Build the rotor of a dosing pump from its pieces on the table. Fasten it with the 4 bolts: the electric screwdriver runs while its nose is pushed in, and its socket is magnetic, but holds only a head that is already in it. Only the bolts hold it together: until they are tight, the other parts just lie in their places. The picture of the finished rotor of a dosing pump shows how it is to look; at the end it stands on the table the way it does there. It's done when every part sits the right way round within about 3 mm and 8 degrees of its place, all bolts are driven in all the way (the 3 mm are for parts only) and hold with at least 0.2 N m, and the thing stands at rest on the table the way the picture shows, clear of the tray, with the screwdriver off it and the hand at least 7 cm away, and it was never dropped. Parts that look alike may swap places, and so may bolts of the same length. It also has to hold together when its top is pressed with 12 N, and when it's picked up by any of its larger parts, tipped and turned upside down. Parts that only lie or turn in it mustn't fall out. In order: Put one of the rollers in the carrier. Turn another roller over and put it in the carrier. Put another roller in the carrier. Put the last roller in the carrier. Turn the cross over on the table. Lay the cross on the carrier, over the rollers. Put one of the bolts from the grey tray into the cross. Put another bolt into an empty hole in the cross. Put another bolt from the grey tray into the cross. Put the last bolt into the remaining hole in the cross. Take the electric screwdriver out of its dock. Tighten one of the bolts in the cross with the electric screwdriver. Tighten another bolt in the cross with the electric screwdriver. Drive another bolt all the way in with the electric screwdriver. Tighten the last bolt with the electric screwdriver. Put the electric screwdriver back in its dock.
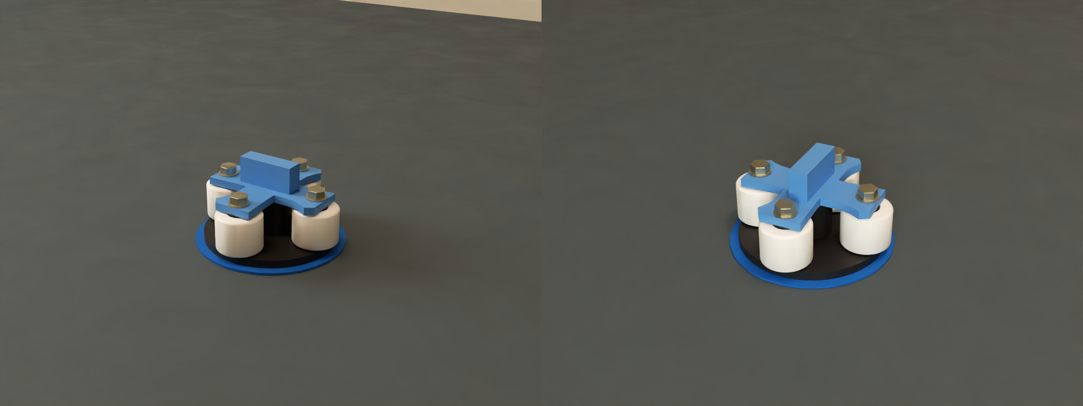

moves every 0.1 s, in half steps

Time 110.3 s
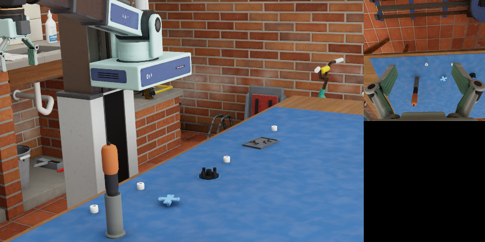C515 R389566651500600500555500584096e398515674

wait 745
R504508496
R515526489500502500500
R530550479500506500500
R545576468500508500500
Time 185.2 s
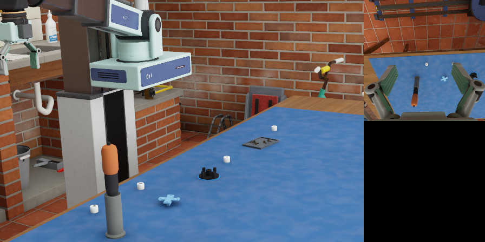C515 R391570650500600500556499583096e400519672

R554592461500512500460
R560602457500512500460
R564604456500512500460
R566606456500512500500
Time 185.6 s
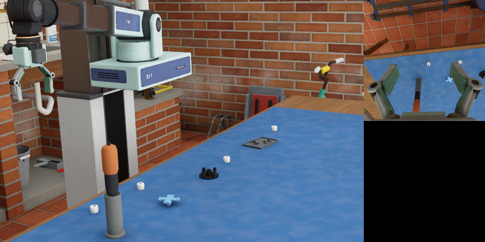C515 R401586643500600501561499579080e408533666

R566606458500512500460
R568606458498512500482
R568606460498512500500
R568604460498512500500
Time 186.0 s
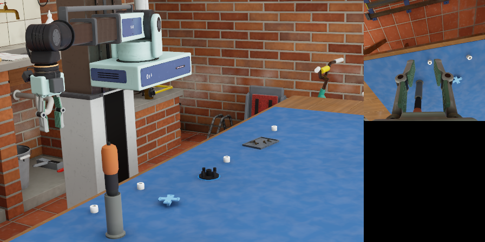C515 R412604636500600500567500575036e418548660

R566602458500512500500
R568600458500512500500
R568600458500512500500
R570602458500512498500
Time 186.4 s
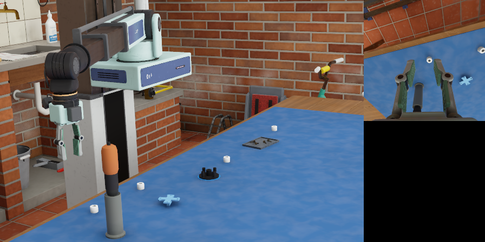C515 R424621629500600500572500570036e428563654

R566602458500512498500
R564600456498512500500
R556596461498510500500
R541586472
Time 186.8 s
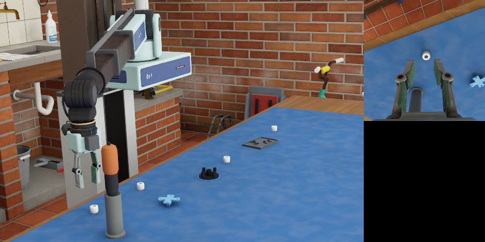C515 R435639623500600500576500565036e438578647

R522568482500504500500
R509540493
hold
hold
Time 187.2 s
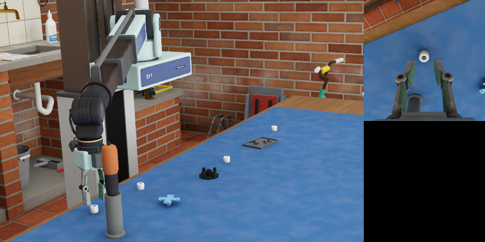C515 R438647620500600500577500563036e440586645

hold
hold
R500500500
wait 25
R500502500
R498514502
R496528504
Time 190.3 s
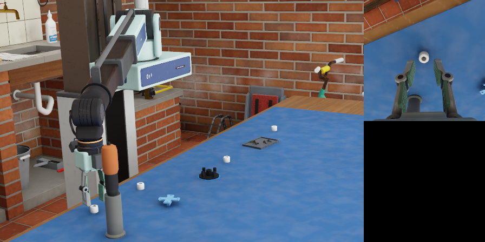C515 R438649621500600500577500563036e440586645

R496536504
R496534502
R498524500
hold
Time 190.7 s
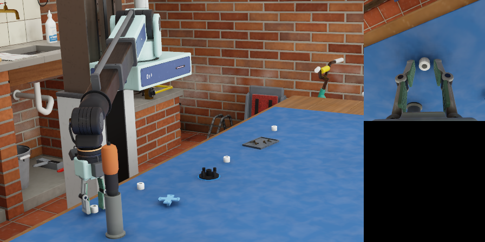C515 R437654621500600500577500563036e439591645

hold
R500500500500500500473
hold
hold
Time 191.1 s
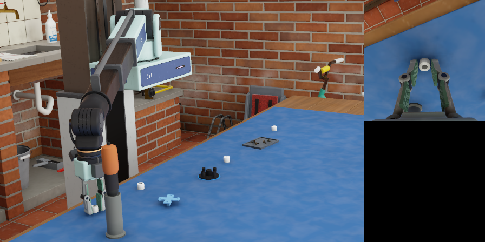C515 R437654621500600500577500563019e439592645

hold
hold
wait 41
R502488502
R504464502
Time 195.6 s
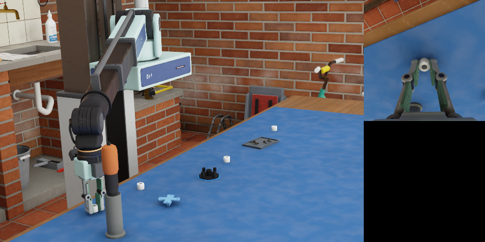C515 R437653621500600500577500563019e439592645

R513444509500500498500
R529440517502500496500
R555452531503500494500
R582472548505500494500
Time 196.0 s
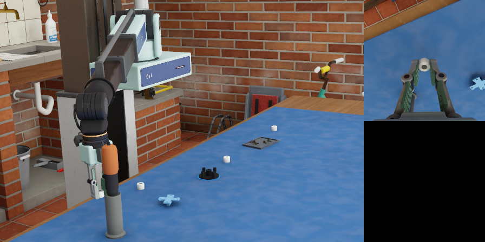C515 R443644624502600501577497563019e442584647

R601488561507500493500
R612496570507500491500
R616498573509500491500
R618498575509500491500
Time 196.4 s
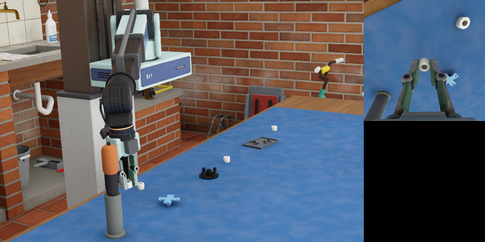C515 R461643636507600505577492563019e456582657

R618498575509500491500
R618498575507500491500
R618498575507500491500
R618498577507500489500
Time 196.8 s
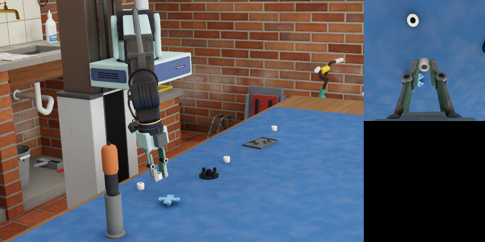C515 R481643649511599509577485562019e470582667

R618498577509500489500
R620498577509500489500
R620498575509500491500
R620498575509500491500
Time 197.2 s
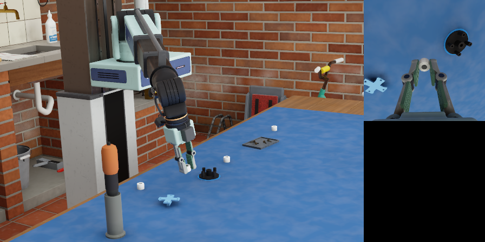C515 R501642663517598514576478562019e484582677

R610500568507500491500
R595502559505500492500
R570512543505500494500
R544526526
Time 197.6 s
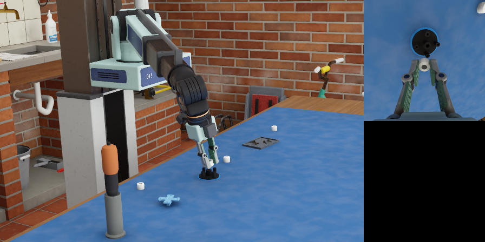C515 R516643673520596517575473561019e497583685

R523530514502500496500
hold
hold
hold
hold
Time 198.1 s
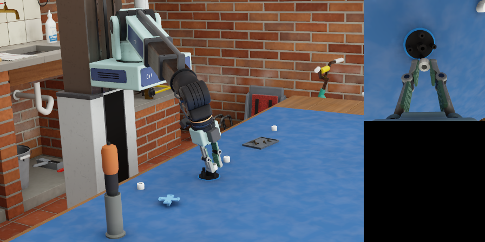C515 R518647674522596518574472561019e498586687

hold
R500500500
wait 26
R498502500
R494504499502500496500
R492506499505500492500
R494508497507500491500
R498508500507500491500
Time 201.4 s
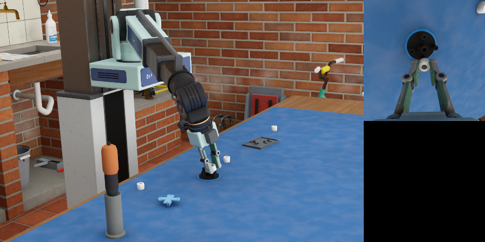C515 R517647674525595520573468560019e496588685

R500510500
R502508502
R502506502500500502500
R504504504495500506500
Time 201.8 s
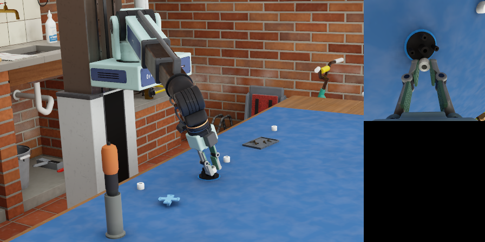C515 R517649674527594522573465559019e495589684

R506502505491500513500
R507502507484500519500
R508502505482500524500
R506502505482500524500
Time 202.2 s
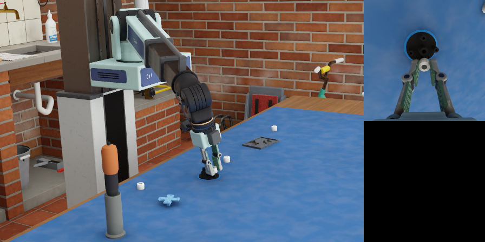C515 R518649674518597514575477562019e500588689

R506502505482500524500
R504502502484500523500
R504504502484500521500
R502504502489500515500
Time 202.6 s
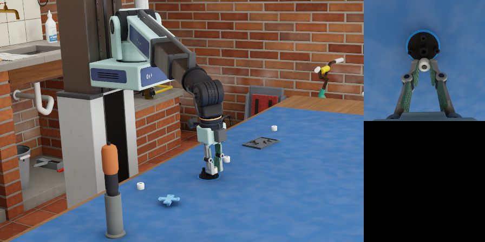C515 R519649675504600504577494563019e507587695

hold
hold
R500500500
hold
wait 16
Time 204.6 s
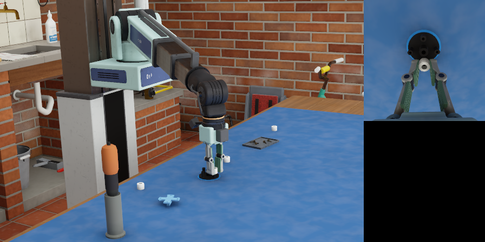C515 R519650675501600501577499563019e509587697

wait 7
R500506500
R500512500
R500516500498500502500
R500518500498500502514
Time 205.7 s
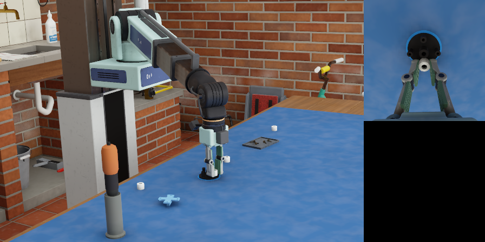C515 R519652675500600501577500563019e509588697

R500514500498500502507
R500508500500500500500
hold
hold
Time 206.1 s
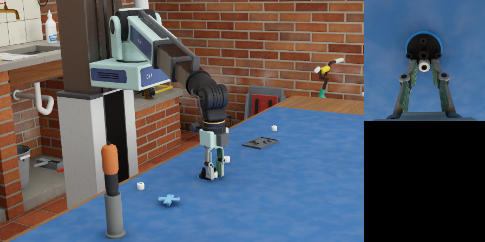C515 R519653675500600500577500563026e509590697

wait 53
R500496500
R500476500
R500454502
R501440506
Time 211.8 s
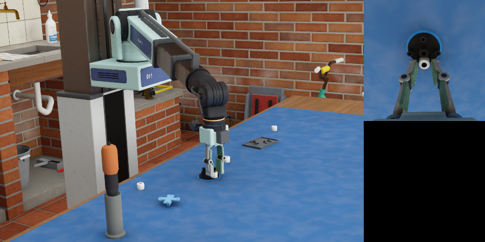C515 R519650675500600500577500563026e509587697

R505442514
R515460532
R527478553500500500509
R543492580
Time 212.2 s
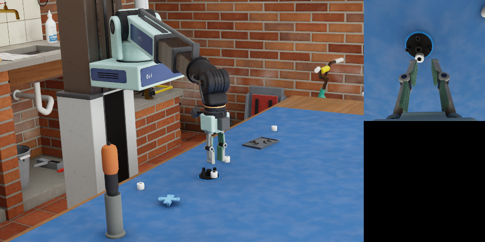C515 R521642679500600500577500563026e510580701

R555498599
R560502614
R560504618
R559502620
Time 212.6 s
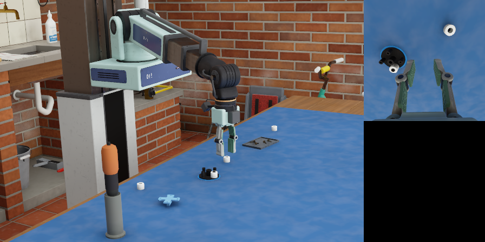C515 R530642697500600500577500563035e517580718

R561500622
R565500622
R567500623
R565502620500502498500
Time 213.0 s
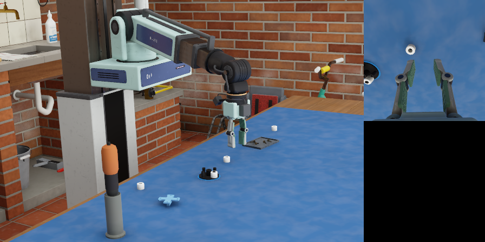C515 R540642718500600500577500563035e525580737

R564502618
R564500618
R564500618
R564500618
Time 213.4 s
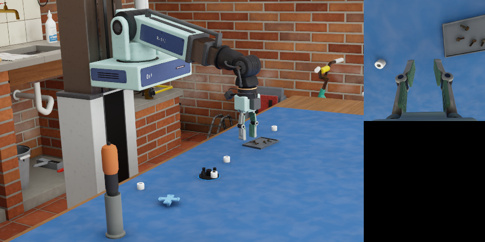C515 R551642739500600499578500563035e532580755

R562500618
R562500618
R561500620
R561502620
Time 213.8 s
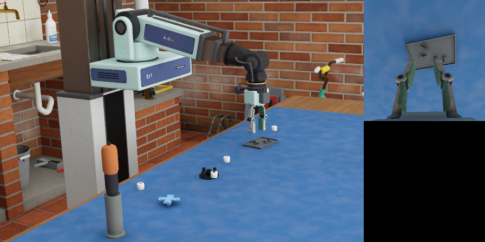C515 R561642759500600499578500563035e539579771

R561502620
R561502622
R561502622
R561502620
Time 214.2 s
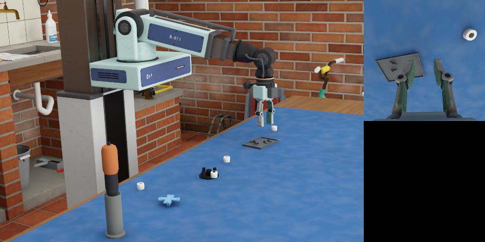C515 R571643780500600499578500563035e547580788

R562502614
R553502597
R543506580
R527518553
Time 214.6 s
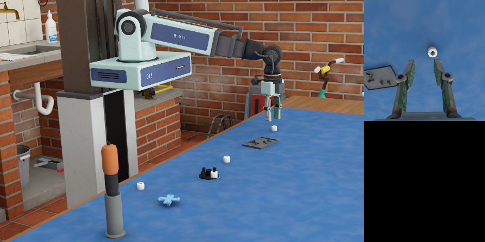C515 R580643798500600499578500563035e555580802

R517530532
R509526515
R503516506
hold
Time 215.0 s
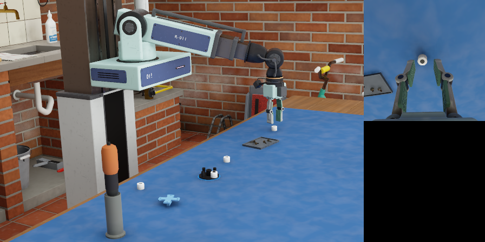C515 R582647802500600500578500563035e557584805

hold
hold
hold
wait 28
R500500498504504502500
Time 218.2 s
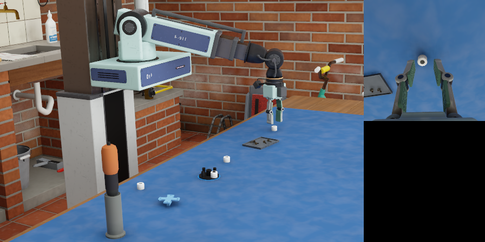C515 R582647802501600500578500563035e557584805

R501498494517510508500
R501498490533520515500
R501498484550528521500
R502498482562536526503
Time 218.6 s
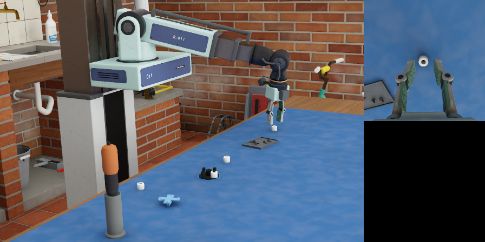C515 R582647800493598520585496552035e561584797

R502496480568538530500
R502496480570538530500
R504494480568538530495
R504496482560534526500
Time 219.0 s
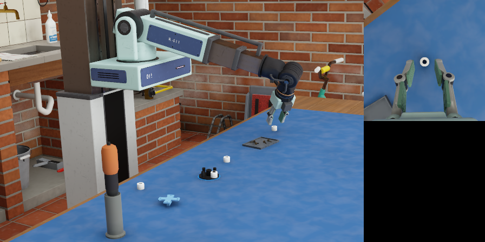C515 R582647797485580558595496530038e568592775

R501508486546526520500
R501516490531516513500
hold
hold
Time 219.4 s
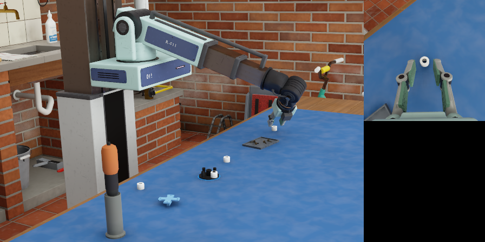C515 R582648795486568572598499520033e569601764

hold
hold
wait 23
R500502502
R499512506
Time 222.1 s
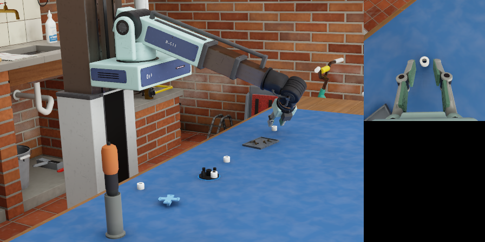C515 R582649795486568572598499520033e569601764

R497522512
R497528516502502502500
R496524518
R499516512
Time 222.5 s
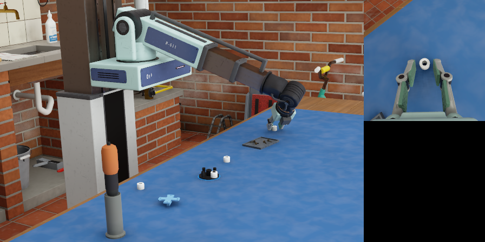C515 R582653798486567573598500519033e568605766

hold
hold
R500500500498500500475
hold
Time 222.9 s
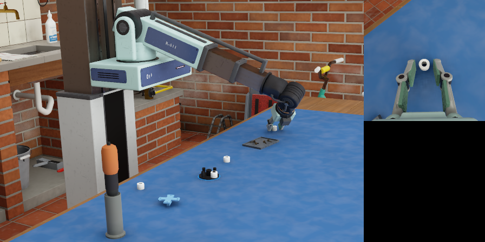C515 R582653798486567573598500519033e568606766

hold
hold
hold
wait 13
R500492502494500497500
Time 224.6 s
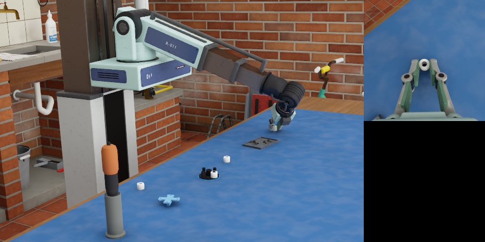C515 R582653798486568572598500519019e568605766

R498480502482500496500
R497478506463500493500
R497484508443500489500
R499492510429500488500
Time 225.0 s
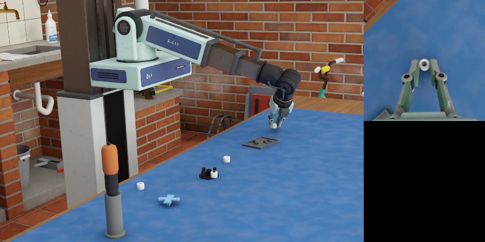C515 R582650799489583555598500520019e566597774

R499494510421500485500
R499496510417500484500
R499498508415500484500
R499500508415500484500
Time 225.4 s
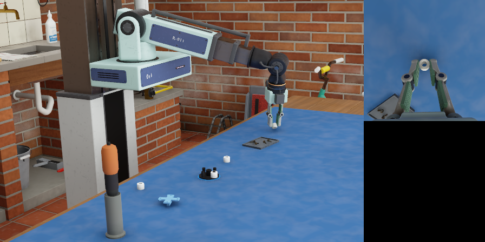C515 R581650801498599511598500520019e559587796

R499504508417500484500
R499506510417498484500
R499508510417498484500
R499506510419498485500
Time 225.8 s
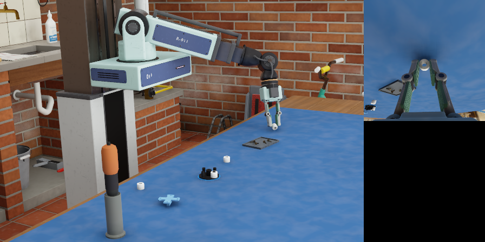C515 R581651802507593464598500520019e553589819

R499506510425500485500
R499506508441500489500
R501510506461500492515
R502510502478500496509
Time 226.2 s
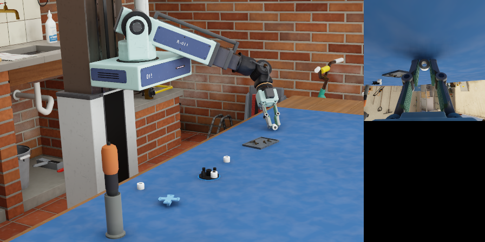C515 R581652804514576436598500521020e550598835

R500508500
hold
hold
R500496500512500501500
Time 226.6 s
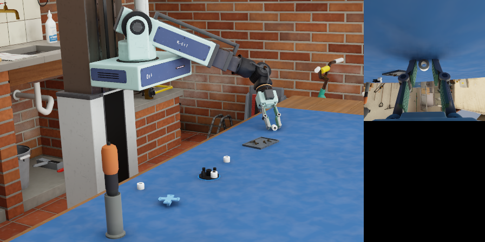C515 R581653804514574434598500520028e550600837

R500492498528500505500
R501488494547500508500
R501488490563500512500
R501490488575500515500
